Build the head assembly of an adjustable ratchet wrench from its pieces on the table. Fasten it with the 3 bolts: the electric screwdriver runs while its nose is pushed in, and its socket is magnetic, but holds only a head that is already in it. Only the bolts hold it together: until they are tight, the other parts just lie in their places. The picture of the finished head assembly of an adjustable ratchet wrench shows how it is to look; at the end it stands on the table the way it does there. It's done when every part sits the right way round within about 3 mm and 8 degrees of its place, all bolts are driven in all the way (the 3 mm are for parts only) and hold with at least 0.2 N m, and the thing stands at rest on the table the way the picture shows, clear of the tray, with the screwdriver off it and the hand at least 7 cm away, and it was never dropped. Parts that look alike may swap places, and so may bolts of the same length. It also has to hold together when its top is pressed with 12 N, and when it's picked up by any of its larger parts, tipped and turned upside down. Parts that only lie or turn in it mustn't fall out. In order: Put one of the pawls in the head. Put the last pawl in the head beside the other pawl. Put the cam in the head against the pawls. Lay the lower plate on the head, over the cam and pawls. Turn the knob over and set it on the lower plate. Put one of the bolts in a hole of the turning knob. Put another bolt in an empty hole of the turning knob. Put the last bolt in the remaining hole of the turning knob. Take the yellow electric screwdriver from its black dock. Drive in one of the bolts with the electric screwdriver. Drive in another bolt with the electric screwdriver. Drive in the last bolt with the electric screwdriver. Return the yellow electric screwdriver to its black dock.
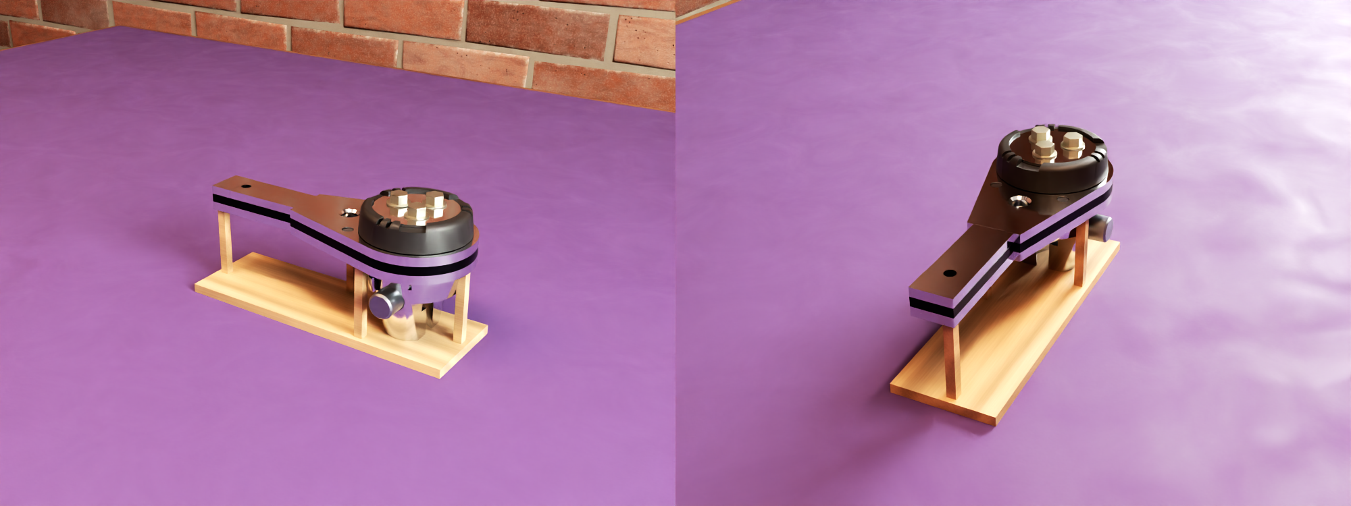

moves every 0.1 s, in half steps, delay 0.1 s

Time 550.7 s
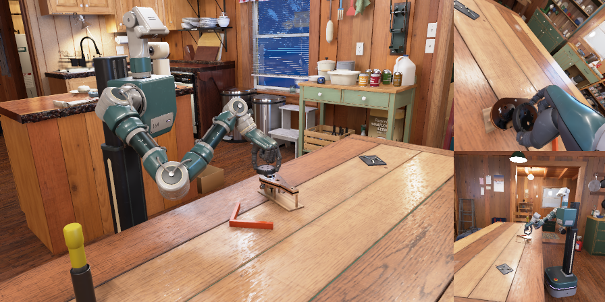C518 R530612547499600496593500464040t515509625i514583625m507545563r490543556l478542551e455605508

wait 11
Rt501522497
hold
hold
hold
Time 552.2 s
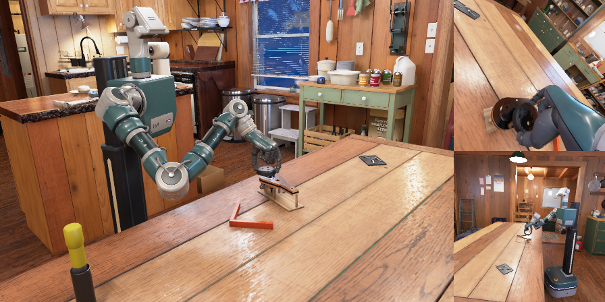C518 R530613547499600496593499464040t515509624i514584625m507545563r490543556l478542551e455605508

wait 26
R501500507
R503502511500500497500
R505504523502500493500
R508508531503500489500
R508510531503500489500
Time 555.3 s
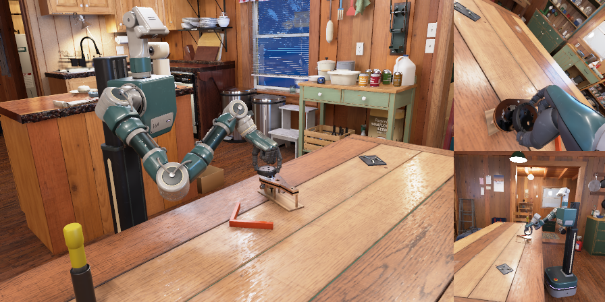C518 R531613550503600497593497464040t515509624i514584625m507545563r490543556l478542551e455607510

R505512528505500490500
R504510518504500493500
R501506507502500496500
R500504503
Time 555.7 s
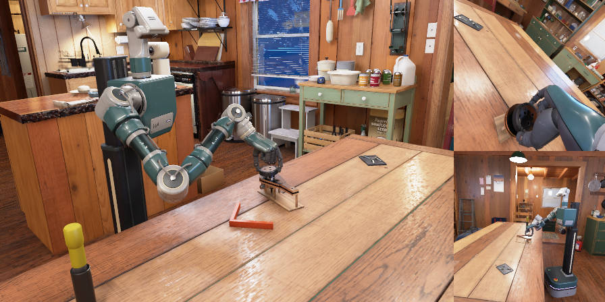C518 R532616555509600500593492464040t515509624i514584625m507545563r490543556l478542551e454609511

hold
hold
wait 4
R499500501
R500502503
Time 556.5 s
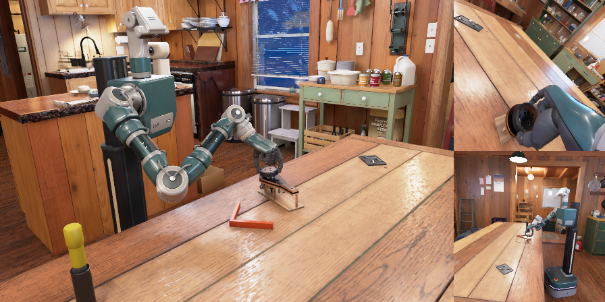C518 R532616555509600500593491464040t515509624i514584625m507545563r490543556l478542551e454610511

hold
R503502503
R504502504e504492493
R506500506t501521498e509484489
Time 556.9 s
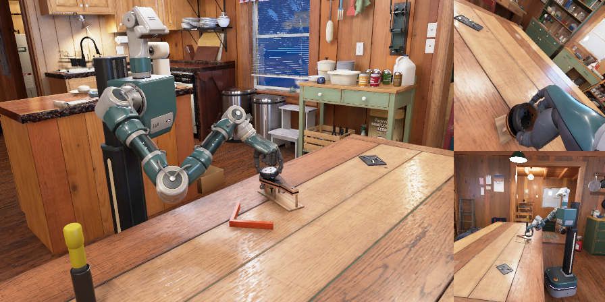C518 R533617555509600500593491464040t515509624i514583625m507545563r490543556l478542551e454609511

R506500506497500506500e516478493
R506502506493500510500e523474498
R504504504491500514500e527472499
R503502503493500513500e523474498
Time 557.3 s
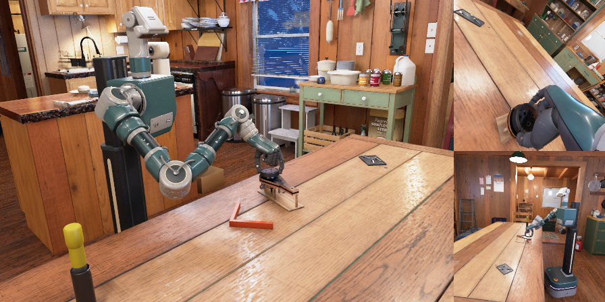C518 R534618556502600496593496464041t514508624i514582625m507545563r490543556l478542551e458604510

R501504501496500507500t502523498e514480495
R500508500e505486490
R500508500
R499506501
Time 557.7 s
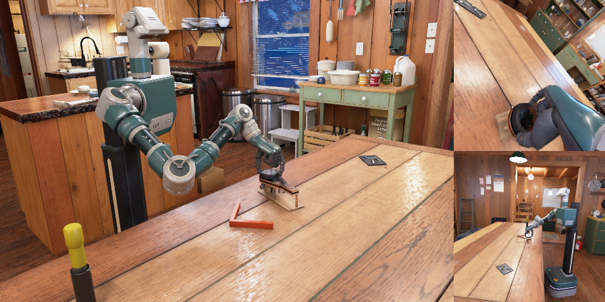C518 R534619556499600494593499464041t515508624i514582625m507545563r490543556l478542551e460601508

Ri502481498
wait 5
Rt501514499i501488499
Rt500502500i500498500
Rt500499500i500501500
Rt500499500i500502500
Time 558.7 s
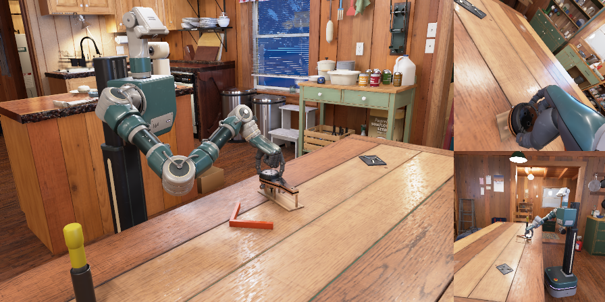C518 R534619556499600494593499464043t514506624i515584625m507545563r490543556l478542551e460601508

R499502501t500499500i500502500
Rt500498500i500502500
Rt500493500i500509500m500499503r500498502l500499502
Rt500490500i500514500m500499506r500499503l500499503
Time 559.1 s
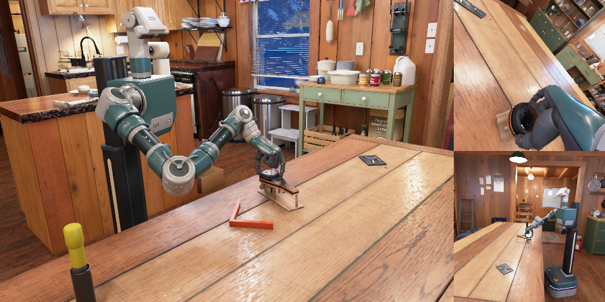C518 R534620556499600494593499464048t514503624i515588625m507544563r490542556l478541551e460601508

Rt500494500i500509500m500500507r500498507l501497504
Rm500500506l501499505
Rt501501500m500500506
R498492504r500500502l500500503e506486494
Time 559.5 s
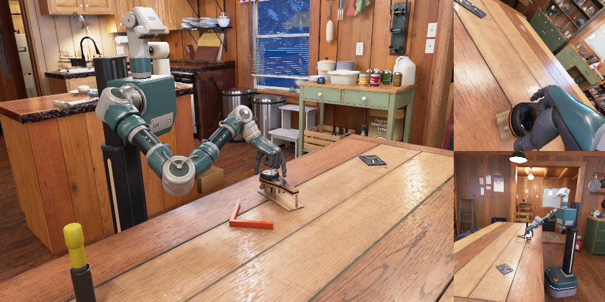C518 R534620556499600494593498464059t515497624i515597625m507544572r490540563l479539557e460601508

R497484500r500500502e509474486
R494474494r500500502l500500502e509468480
R493468490r500500502
R493464487
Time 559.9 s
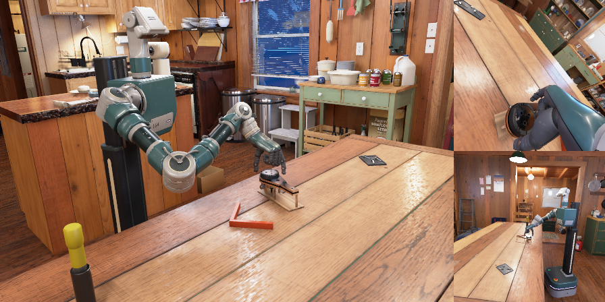C518 R533615554500600494593498464058t515497624i515597625m507544574r490540565l479539559e461596505

R493470487
R495478489
R496486493
hold
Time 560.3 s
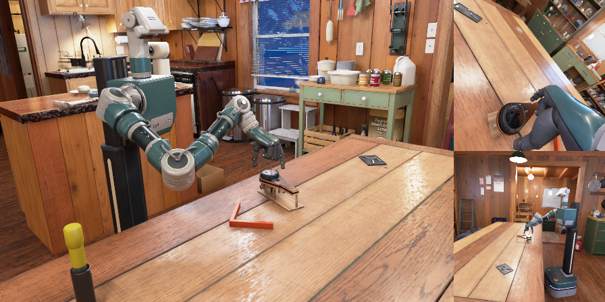C518 R532610551499600494593498464058t515497624i515597625m507544574r490540566l479539559e461594503

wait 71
Rt500499500i501502500
Rt500495500i501505500
Rt500492499i501507499
Rt500493499i500506499
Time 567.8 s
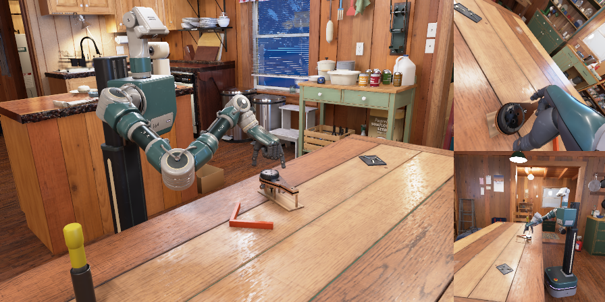C518 R532610551499600494593498464066t515492624i515602625m507544574r490540566l479539559e461594503

Rt500496499
hold
Rt500499500
hold
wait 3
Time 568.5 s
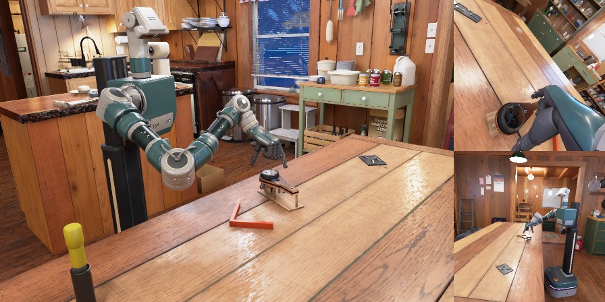C518 R532610551499600494593498464072t515488623i515605624m507544574r490540566l479539559e461594503

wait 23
R501498501t500506502i500491502
R503492500500498500500t500511502i500485502
R509484497501496501500t500513501i500484497
R520474492503492500500t500510499i500488492
R533468488506486497500t500508496i500490485
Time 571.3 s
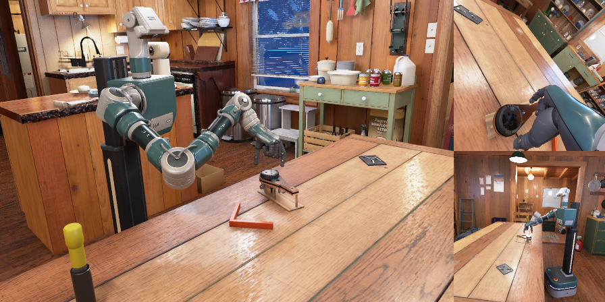C518 R534607550499600495594499467049t515501625i515586622m507544574r490540566l479539559e462592502

R547470480509478497500t500508491i501490486
R560476476511472497500t500512483i501490490
R571482474514468498500t500510486i501490497
R577490474517464498500t501511490i501490499
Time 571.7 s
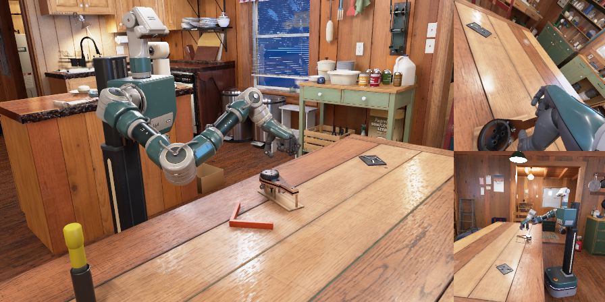C518 R547602545500600503599500486029t516515610i517573608m507544574r490540566l479539559e462588501

R577502474517464498500t501510497i501489500
R571514474516468499500t502511499i501495500
R557520479513474499500t501509500i500496500
R544518486510480499500
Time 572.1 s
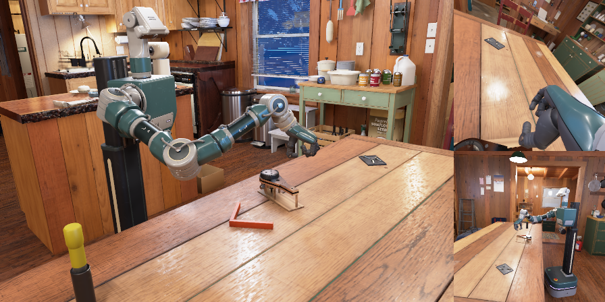C518 R562604540498599515600500510012t517527607i518564608m507544574r490540566l479539559e466586503

R528516492504486499500t499500500
R514512498501492499500t500498499i501495499m500500499r500500499l500500499
R504506502t500503497i501492496m500500497r500500497l500500497
Rt501509496i502490495l501500497
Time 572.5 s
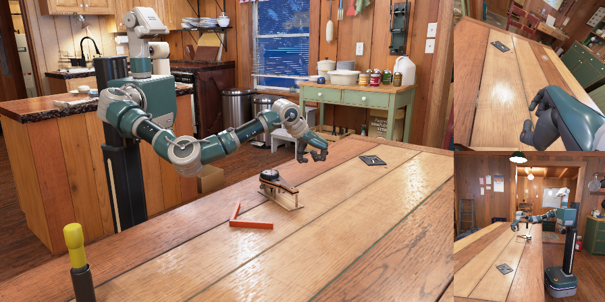C518 R566606538497599517599500517008t517528606i518559607m507544573r490540564l479539558e468585505

Rt500499501i499504501m499500500r500500499l501500500
Rt500500502m500500502r500500502l500500502
Rm500500502
Rm500500502r500500502l500500502
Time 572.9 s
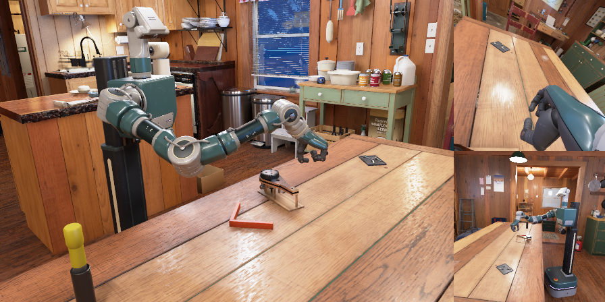C518 R566606538498599517599500517007t517531606i518562607m506544573r490540565l479539559e468585505

B501503500
B503510500
B506519500
B508528500
